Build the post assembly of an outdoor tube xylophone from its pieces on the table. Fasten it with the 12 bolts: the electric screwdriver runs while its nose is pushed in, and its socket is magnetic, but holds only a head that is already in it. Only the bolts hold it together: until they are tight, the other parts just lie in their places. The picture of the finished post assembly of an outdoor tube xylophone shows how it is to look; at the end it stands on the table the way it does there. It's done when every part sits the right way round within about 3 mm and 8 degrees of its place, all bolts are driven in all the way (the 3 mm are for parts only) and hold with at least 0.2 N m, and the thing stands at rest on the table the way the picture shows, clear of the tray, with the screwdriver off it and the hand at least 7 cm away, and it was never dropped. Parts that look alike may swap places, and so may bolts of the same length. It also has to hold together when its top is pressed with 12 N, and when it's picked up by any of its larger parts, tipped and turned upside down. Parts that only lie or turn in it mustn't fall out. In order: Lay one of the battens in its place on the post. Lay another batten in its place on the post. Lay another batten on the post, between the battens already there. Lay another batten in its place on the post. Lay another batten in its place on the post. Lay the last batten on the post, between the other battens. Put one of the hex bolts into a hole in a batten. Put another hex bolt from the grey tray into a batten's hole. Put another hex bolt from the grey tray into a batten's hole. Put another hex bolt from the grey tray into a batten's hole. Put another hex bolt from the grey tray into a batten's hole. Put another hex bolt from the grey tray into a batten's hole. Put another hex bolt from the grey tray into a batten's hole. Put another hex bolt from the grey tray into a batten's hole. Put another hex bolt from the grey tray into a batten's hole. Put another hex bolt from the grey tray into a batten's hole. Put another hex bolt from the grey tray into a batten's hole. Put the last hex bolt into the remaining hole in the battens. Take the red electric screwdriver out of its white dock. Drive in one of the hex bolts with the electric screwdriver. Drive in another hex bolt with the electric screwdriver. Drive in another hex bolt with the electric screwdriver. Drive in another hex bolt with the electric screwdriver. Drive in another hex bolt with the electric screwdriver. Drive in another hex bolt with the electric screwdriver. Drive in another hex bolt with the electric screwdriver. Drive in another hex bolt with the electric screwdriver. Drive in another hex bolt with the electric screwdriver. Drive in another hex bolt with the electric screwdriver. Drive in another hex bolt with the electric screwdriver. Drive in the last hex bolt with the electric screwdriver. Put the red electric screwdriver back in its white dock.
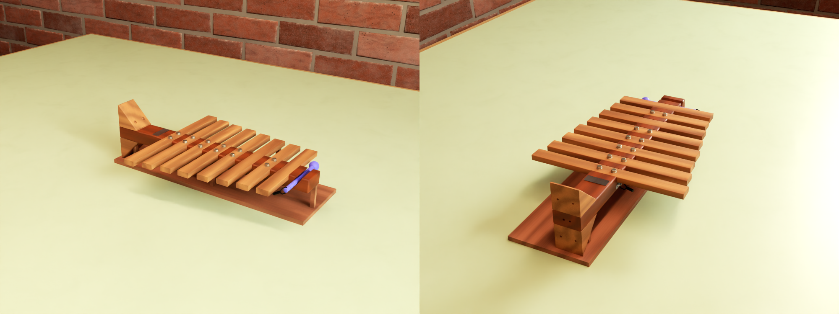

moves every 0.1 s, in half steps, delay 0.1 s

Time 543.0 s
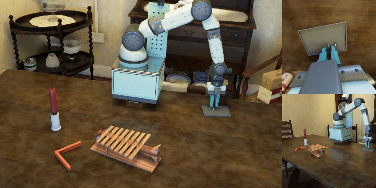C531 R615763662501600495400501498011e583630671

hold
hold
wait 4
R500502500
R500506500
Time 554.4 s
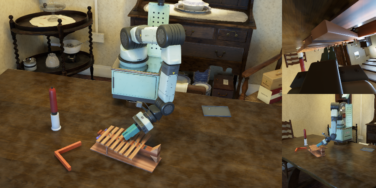C531 R495750567424550460544495410006e542639602

R501502504499514498500
R501502504499516498500
R499502503502514499500
R499502503502512499500
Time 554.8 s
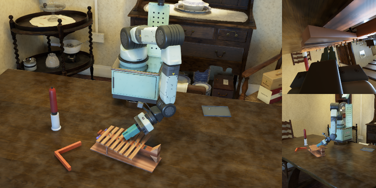C531 R495750568420550468535495406006e541640601

hold
R498502501
R497502499500496500500
R497502499500490500500
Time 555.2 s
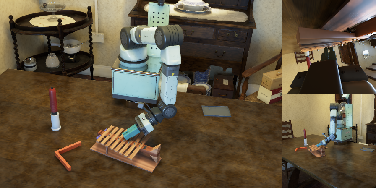C531 R495750568419551471531495405006e540640601

R499502498500488500500
R499502498499488504500
R501500497496492508500
R501500502495502510500
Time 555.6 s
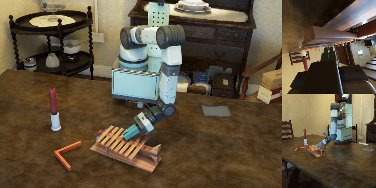C531 R495750567420549464539495408006e542640602

R501500502496510512500
R501498502496506512500
R503500501496498512500
R503500501494494513500
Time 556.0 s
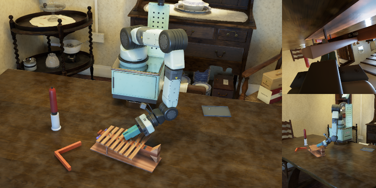C531 R496749568416541465537495407006e545645602

R503500501495498510500
R503502501496500506500
R500502500499500503500
R500502500
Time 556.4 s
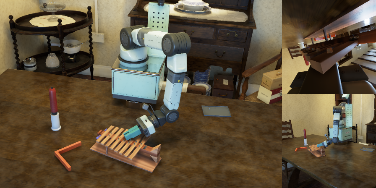C531 R496750568414534462538494408006e548649602

R500504500
hold
R500504500
hold
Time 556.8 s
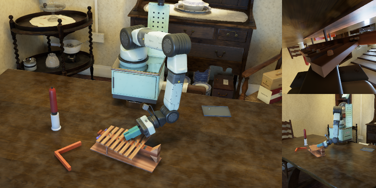C531 R496750568414534462539495408006e549650602

hold
hold
hold
Re529506517
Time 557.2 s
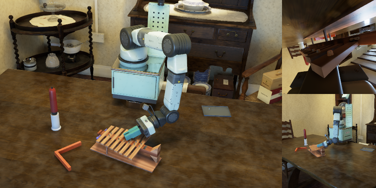C531 R496750568414534462538495408006e549650602

hold
hold
hold
hold
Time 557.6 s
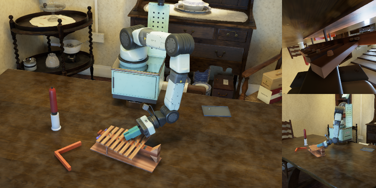C531 R496750568414534462539495408006e553650605

hold
hold
hold
hold
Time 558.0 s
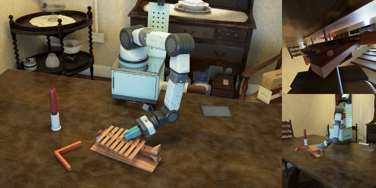C531 R496750568414534462539495408006e553650605

hold
hold
hold
hold
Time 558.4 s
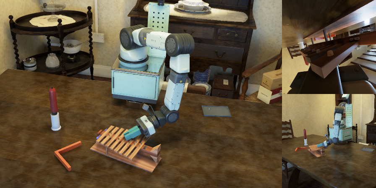C531 R496750568414534462539495408006e553650605

hold
hold
R498500501
R498498501
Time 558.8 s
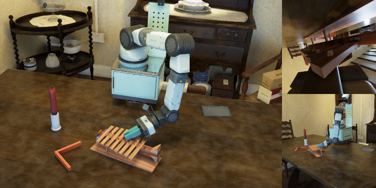C531 R496750568414534462539495408006e553650605

hold
R500498500500500500514
R500500500500500500506
hold
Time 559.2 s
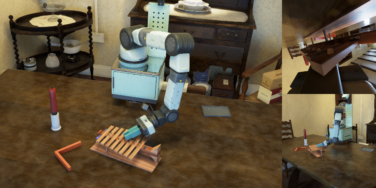C531 R496750568414534462539495408014e552650605

hold
hold
hold
R500498500
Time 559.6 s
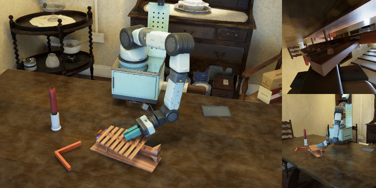C531 R496750568414534462539495408012e552650605

R500494500
R503486503
R506474506501500497505
R518466515505500490506
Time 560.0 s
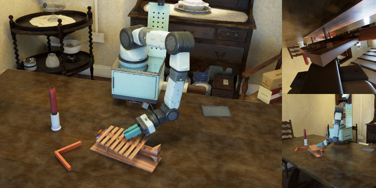C531 R496748568414534462539495408012e552648605

R533464529511502477500
R551468544515504465510
R566474557518506455500
R580480565520510449504
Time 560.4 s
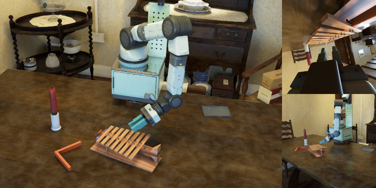C531 R505741575422553467536495407023e548632610

R585486568520516449500
R590492570516520450503
R594496575515524452500
R594500575513528457504
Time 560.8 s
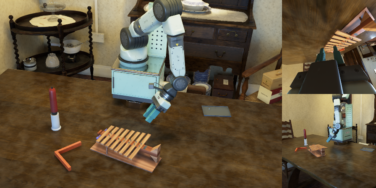C531 R523738590444581483524496403030e537614617

R598504574508532461500
R598506576504536463503
R593506573503538467500
R591508574502540470504
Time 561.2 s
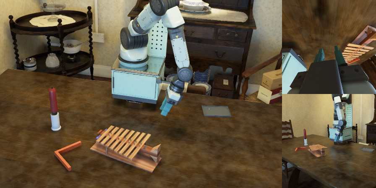C531 R543738606466594497500497400037e534608621

R591512574499542473500
R589514575498544475500
R588516575496548476500
R585516574493552479500
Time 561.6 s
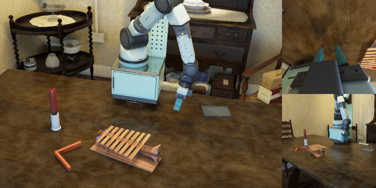C531 R561740621484599503469498405041e539607625

R587518574492554484500
R584520572493556486504
R582522571494558487500
R577522569492560490500
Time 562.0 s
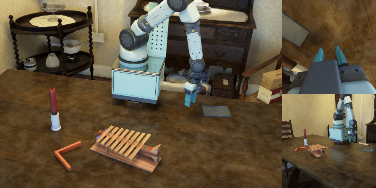C531 R579744636497600501434499425041e553608637

R570522562493562492500
R563524554494562494497
R559526549494562496500
R554528545496560499500
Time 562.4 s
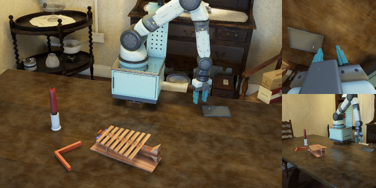C531 R593749649502600497408500461045e567612655

R556532546497558499500
R552536541497548499500
R547540537497536499500
R538538529499522498500
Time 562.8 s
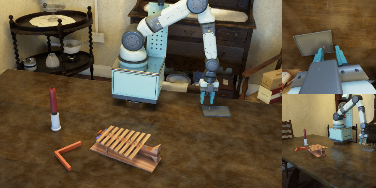C531 R605757658500600494400500499042e577620668

R523528517
R510518509500502500500
hold
hold
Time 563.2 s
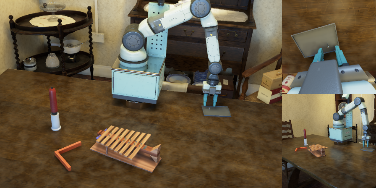C531 R609762662500600494400500506042e581627673

hold
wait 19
R500502500500500500470
R502508499
R504512499
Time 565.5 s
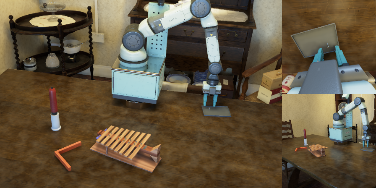C531 R609762662500600494400500506040e581627673

R504514499
R502510499
hold
hold
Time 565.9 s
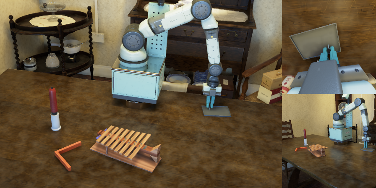C531 R609765661500600494400500506012e583629673

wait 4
R500502500
R501504502
R503508501
R503508501
